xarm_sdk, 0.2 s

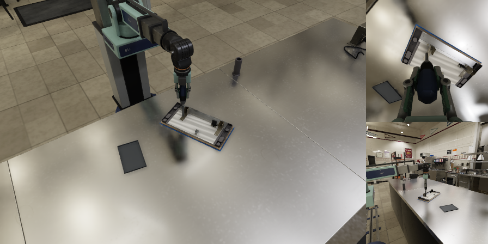R 668 -29 919, 0 1 -100, 55 83 1, 30. Base. Camera 1359 -471 1647, -56 36 -74, 55 84 -1
arm.set_servo_cartesian([668.4, -28.8, 919.2, 179.4, -0.6, 146.5])
arm.set_gripper_position(264)
base.move(0.0, 0.0, 0.0)

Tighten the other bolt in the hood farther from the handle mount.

arm.set_servo_cartesian([668.4, -28.8, 921.2, 179.4, -0.7, 146.4])
arm.set_gripper_position(3)
